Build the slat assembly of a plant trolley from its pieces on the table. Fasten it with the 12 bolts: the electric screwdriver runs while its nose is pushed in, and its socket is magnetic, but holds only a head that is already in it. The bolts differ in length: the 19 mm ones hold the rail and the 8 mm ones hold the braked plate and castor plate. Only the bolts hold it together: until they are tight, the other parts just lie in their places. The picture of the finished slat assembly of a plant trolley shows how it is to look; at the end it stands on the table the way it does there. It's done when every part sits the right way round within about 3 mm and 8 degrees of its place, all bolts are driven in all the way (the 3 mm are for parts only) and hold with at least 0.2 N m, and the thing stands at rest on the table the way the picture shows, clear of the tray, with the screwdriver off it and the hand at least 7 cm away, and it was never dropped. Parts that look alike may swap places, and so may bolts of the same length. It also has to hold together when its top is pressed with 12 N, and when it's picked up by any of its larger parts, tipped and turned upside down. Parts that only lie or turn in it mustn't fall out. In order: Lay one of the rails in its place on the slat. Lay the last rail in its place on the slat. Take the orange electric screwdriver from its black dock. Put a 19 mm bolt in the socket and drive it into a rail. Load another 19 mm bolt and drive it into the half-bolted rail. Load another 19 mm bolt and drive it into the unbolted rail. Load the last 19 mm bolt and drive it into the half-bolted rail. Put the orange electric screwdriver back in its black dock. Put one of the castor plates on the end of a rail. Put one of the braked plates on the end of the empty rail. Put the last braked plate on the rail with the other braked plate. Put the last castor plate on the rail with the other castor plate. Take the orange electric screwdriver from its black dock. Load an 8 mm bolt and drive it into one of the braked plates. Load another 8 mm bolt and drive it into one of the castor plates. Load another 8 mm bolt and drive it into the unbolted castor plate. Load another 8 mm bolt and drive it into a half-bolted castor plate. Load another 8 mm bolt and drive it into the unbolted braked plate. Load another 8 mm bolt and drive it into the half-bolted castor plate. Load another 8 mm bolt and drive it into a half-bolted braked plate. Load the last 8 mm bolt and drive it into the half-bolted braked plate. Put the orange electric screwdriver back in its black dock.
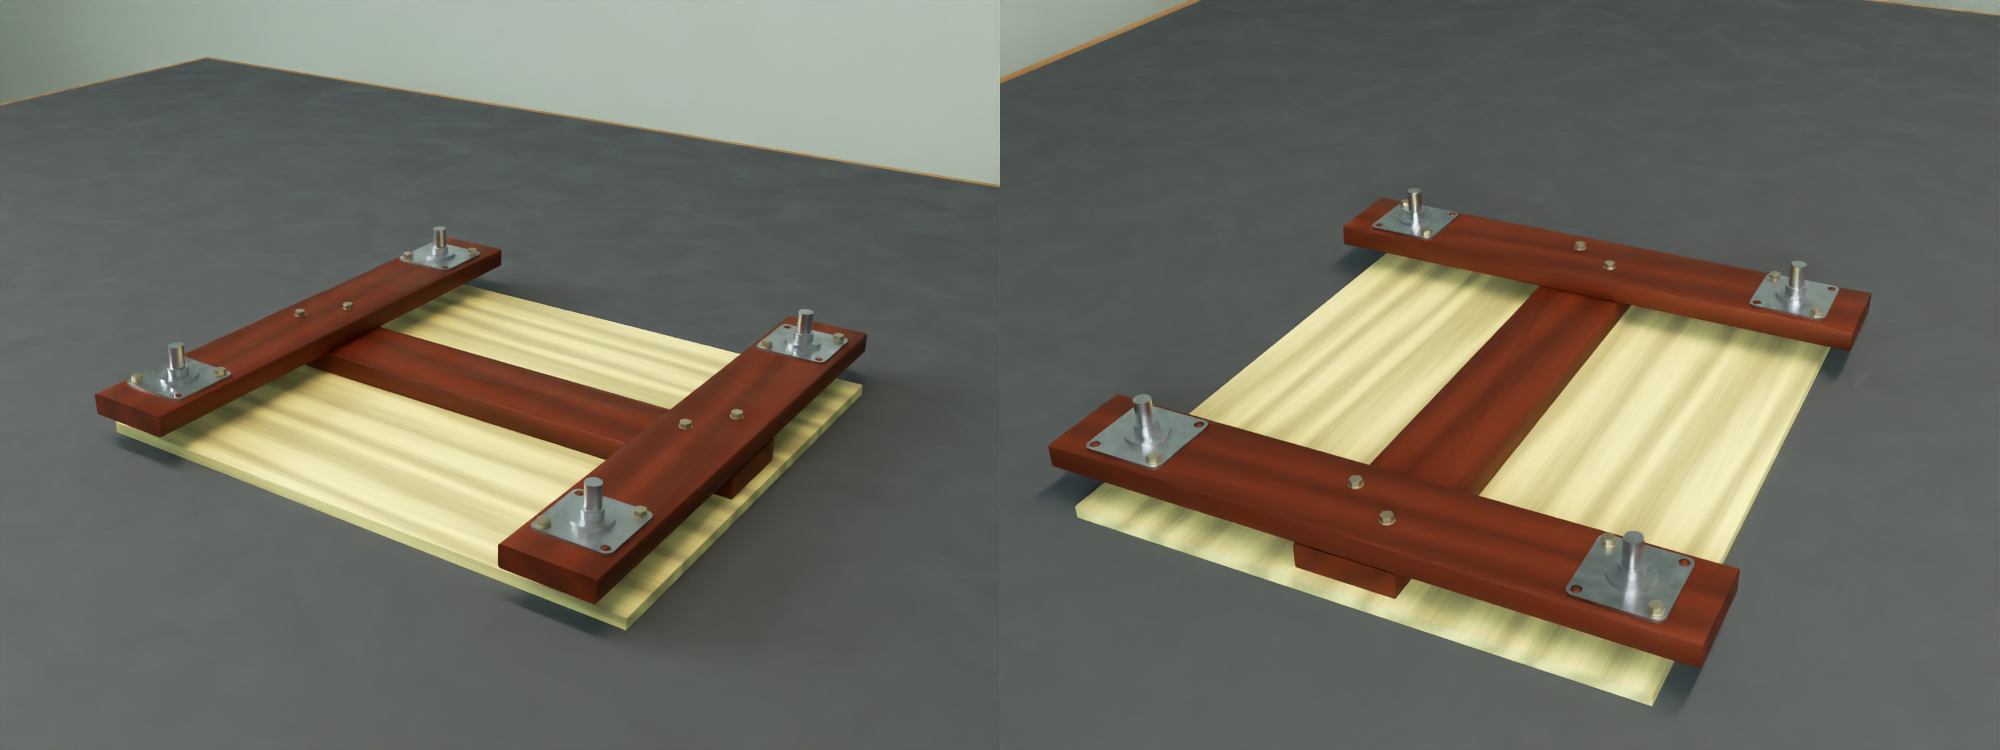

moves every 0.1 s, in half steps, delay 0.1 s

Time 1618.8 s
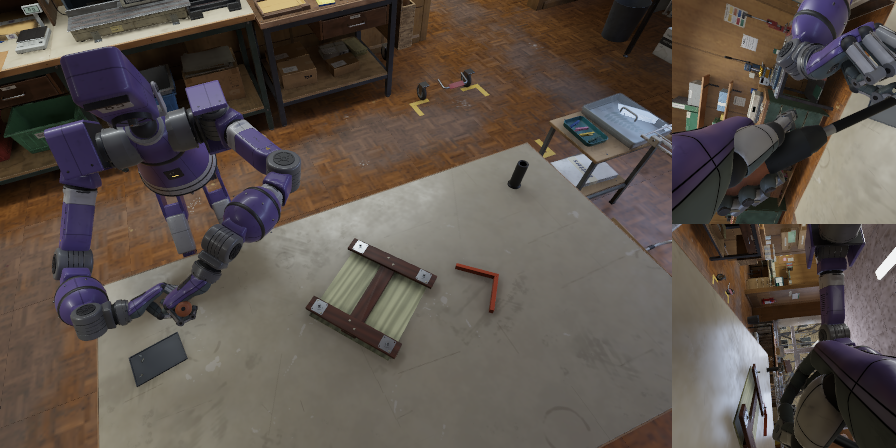C553 R388739365581558489536466587000t517540606i519553608m507544564r490542557e296736400 L406711337505577436595517527000t565404579i521470572m505474564r489475557e457688438

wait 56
R503498501
R509498500
R516498496
R515496494
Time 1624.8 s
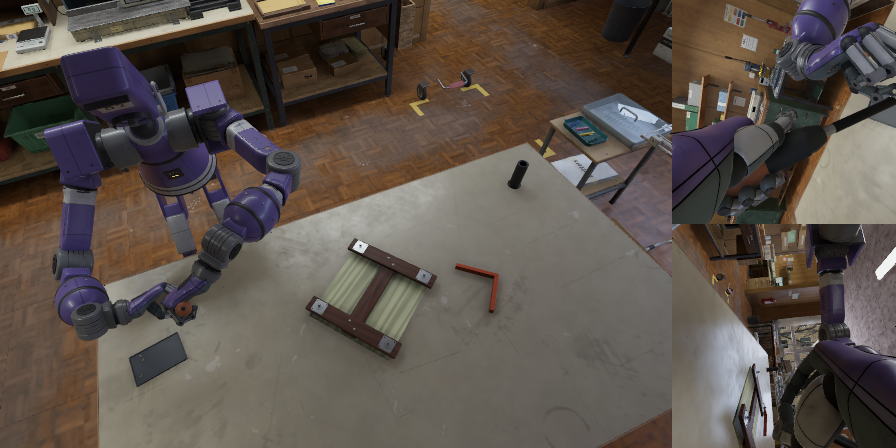C553 R389739365581558489536466587000t518540606i519553608m507544564r490542557e297736400 L406711337505577436595517527000t565404579i521470572m505474564r489475557e457688438

R513494495
R507492496
R503492496
R501494497
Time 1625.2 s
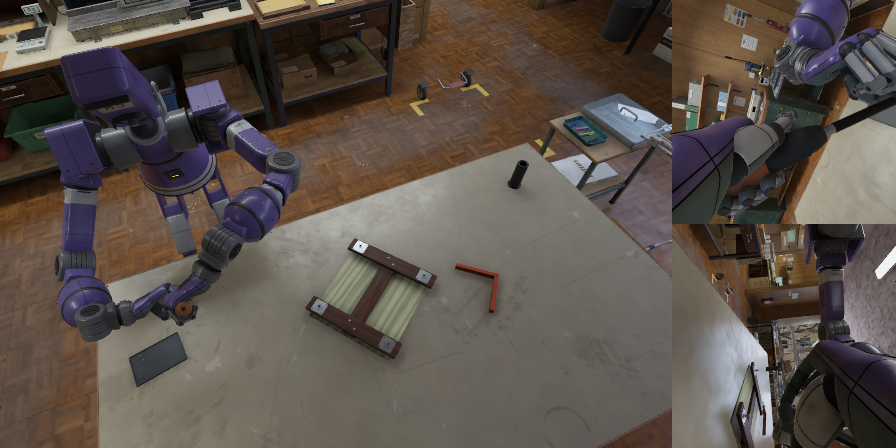C553 R392738364581558489536466587000t518540606i519553608m507544564r490542557e300735399 L406711337505577436595517527000t565404579i521470572m505474564r489475557e457688438

R502496499 L499500503
R502496499
R502496499t499502500
hold
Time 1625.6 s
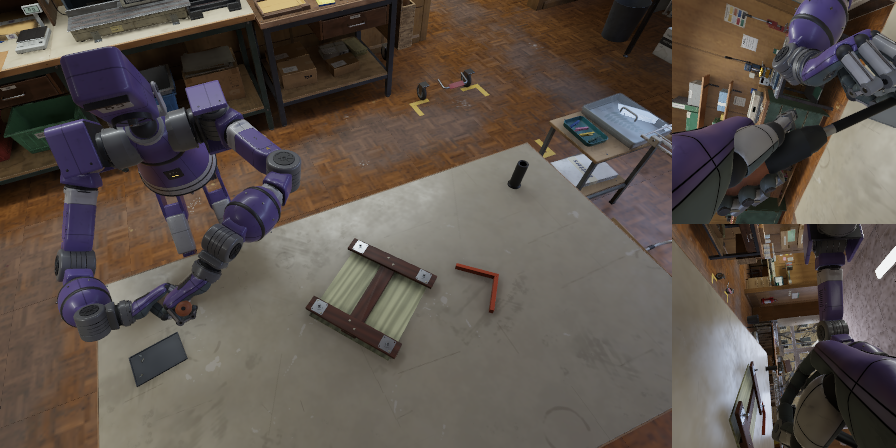C553 R392737364581558489536466587000t518540606i519553608m507544564r490542557e300734398 L406711337505577436595517527000t565404579i521470572m505474564r489475557e457688439

hold
Rt500504497i500497499
R500500500
hold
